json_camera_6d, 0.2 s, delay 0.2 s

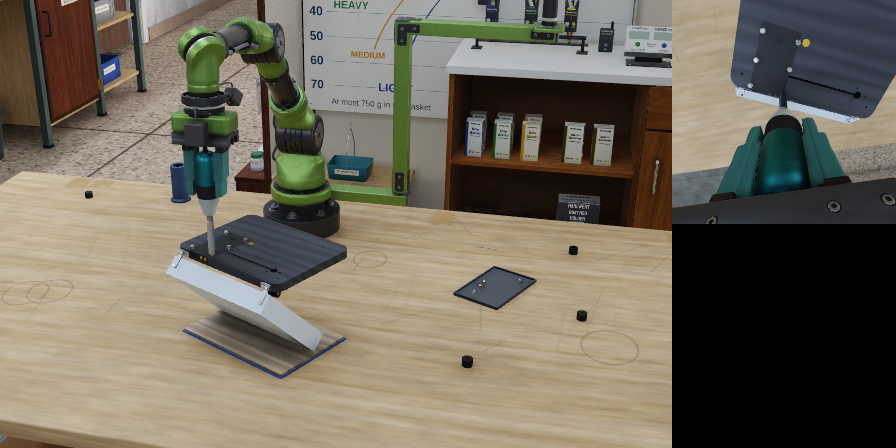R -206 -59 1505, -1 94 33, 97 9 -23, 36. Camera 840, -1 -92 -40
{"arm": {"position": [-0.206, -0.059, 1.505], "rotation": [0.245, -0.321, 0.915, 0.970, 0.088, -0.229], "gripper": 0.036}}

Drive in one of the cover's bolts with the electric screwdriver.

{"arm": {"position": [-0.206, -0.055, 1.506], "rotation": [0.245, -0.327, 0.913, 0.969, 0.090, -0.229], "gripper": 0.026}}
